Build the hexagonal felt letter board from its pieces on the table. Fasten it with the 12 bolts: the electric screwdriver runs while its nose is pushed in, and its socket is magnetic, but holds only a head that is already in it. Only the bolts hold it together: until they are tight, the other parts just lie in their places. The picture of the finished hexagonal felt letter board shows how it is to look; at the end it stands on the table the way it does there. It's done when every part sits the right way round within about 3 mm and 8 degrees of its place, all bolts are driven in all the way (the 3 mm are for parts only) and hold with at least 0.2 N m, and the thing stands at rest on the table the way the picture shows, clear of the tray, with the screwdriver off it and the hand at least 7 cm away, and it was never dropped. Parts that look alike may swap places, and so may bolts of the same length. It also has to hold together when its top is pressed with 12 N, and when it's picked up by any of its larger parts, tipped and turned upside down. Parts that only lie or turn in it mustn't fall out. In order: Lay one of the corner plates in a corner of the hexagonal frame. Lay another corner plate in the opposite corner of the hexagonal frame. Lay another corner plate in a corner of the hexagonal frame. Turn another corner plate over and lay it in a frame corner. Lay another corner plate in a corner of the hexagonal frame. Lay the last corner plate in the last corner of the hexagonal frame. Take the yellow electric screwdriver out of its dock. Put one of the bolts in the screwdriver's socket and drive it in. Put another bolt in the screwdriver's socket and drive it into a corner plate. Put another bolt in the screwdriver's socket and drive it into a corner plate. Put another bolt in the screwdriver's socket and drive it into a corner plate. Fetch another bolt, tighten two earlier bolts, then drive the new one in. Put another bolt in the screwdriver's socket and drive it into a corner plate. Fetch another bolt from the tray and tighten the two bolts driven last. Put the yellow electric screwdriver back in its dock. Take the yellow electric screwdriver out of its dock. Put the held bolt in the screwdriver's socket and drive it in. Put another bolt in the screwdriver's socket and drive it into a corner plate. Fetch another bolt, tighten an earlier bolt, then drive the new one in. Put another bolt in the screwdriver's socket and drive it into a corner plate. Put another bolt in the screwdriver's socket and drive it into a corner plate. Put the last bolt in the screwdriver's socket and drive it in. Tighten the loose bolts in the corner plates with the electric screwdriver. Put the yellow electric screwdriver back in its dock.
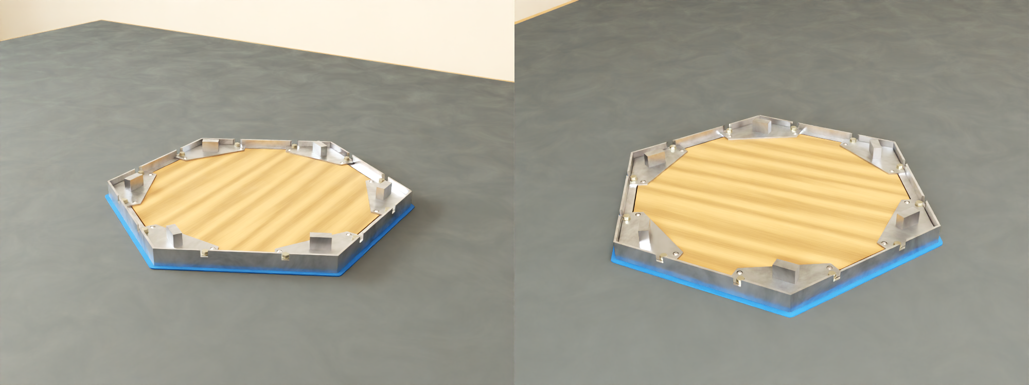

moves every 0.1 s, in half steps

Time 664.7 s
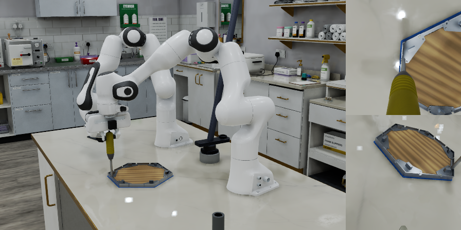C513 R418652753558544431435474429002e443523810 L427628686500600499585500553034e536529693

R534488410502518452500 L500506500
R530490423502514456500 L500502500
R521492441502512465500 L502500501
R515494461500508478500 L502498501
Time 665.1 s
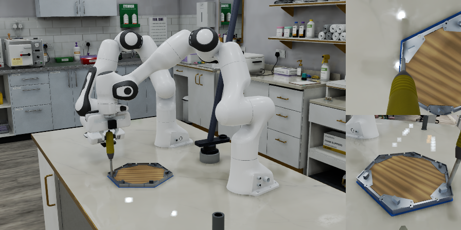C513 R424649738561528426424497435002e437527806 L427628686500600500585500553034e536528693

R508496479499504488500
R504500493
hold
hold
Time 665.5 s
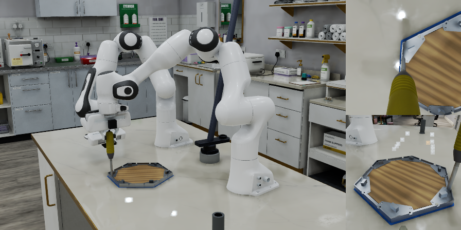C513 R425649736562526426423499436002e436528806 L427627686500600500585500553034e536528693

hold
R500500500
hold
hold
